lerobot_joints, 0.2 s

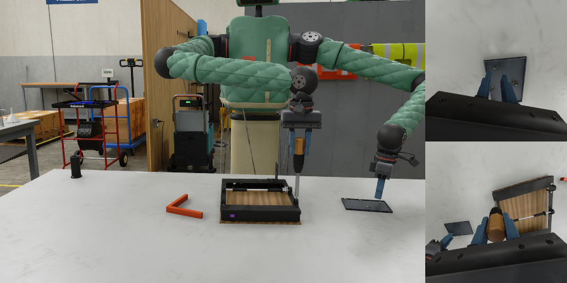R joints 82 13 -92 79 -96 85 -114, 841 118 227, -2 0 -100, 1 -100 0, 31. L joints 51 64 -74 103 74 -72 104, 681 422 40, -2 -9 -100, 91 -41 1, 22. Torso joints 779. Camera 1870 -38 475, -97 -10 -21, -10 99 0
{"right_j1.pos": 82.4, "right_j2.pos": 13.0, "right_j3.pos": -92.4, "right_j4.pos": 79.1, "right_j5.pos": -96.0, "right_j6.pos": 84.6, "right_j7.pos": -113.8, "right_grip.pos": 28, "left_j1.pos": 50.7, "left_j2.pos": 64.0, "left_j3.pos": -74.4, "left_j4.pos": 102.8, "left_j5.pos": 73.7, "left_j6.pos": -72.0, "left_j7.pos": 104.3, "left_grip.pos": 20, "t1.pos": 778.6}

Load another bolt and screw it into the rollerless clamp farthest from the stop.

{"right_j1.pos": 82.4, "right_j2.pos": 12.9, "right_j3.pos": -92.5, "right_j4.pos": 79.0, "right_j5.pos": -96.0, "right_j6.pos": 84.6, "right_j7.pos": -113.4, "right_grip.pos": 19, "left_j1.pos": 50.7, "left_j2.pos": 63.6, "left_j3.pos": -75.8, "left_j4.pos": 103.5, "left_j5.pos": 67.8, "left_j6.pos": -73.3, "left_j7.pos": 106.7, "left_grip.pos": 20, "t1.pos": 778.7}
